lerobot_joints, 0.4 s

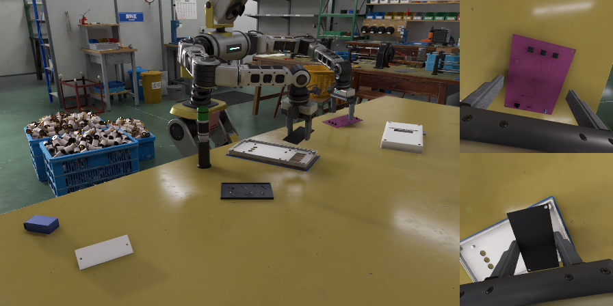R joints 81 45 -85 83 -86 82 -44, 507 -217 94, -2 20 -98, 99 -15 -5, 58. L joints 87 49 -102 86 -98 76 -85, 507 309 48, 6 11 -99, -83 55 1, 108. Torso joints 349. Base. Camera 955 -1370 490, -50 79 -36, 85 53 0
{"right_j1.pos": 80.9, "right_j2.pos": 45.2, "right_j3.pos": -84.7, "right_j4.pos": 83.1, "right_j5.pos": -86.0, "right_j6.pos": 82.0, "right_j7.pos": -44.5, "right_grip.pos": 53, "left_j1.pos": 87.2, "left_j2.pos": 49.4, "left_j3.pos": -102.5, "left_j4.pos": 85.7, "left_j5.pos": -98.1, "left_j6.pos": 76.1, "left_j7.pos": -85.1, "left_grip.pos": 98, "t1.pos": 349.3, "forward.pos": 0.0, "left.pos": 0.0, "turn_left.pos": 0.0}

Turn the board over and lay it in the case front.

{"right_j1.pos": 80.4, "right_j2.pos": 41.1, "right_j3.pos": -90.1, "right_j4.pos": 81.4, "right_j5.pos": -96.1, "right_j6.pos": 82.3, "right_j7.pos": -52.9, "right_grip.pos": 44, "left_j1.pos": 87.2, "left_j2.pos": 49.5, "left_j3.pos": -102.5, "left_j4.pos": 85.7, "left_j5.pos": -98.1, "left_j6.pos": 76.1, "left_j7.pos": -85.0, "left_grip.pos": 98, "t1.pos": 349.4, "forward.pos": 0.0, "left.pos": 0.0, "turn_left.pos": 0.0}
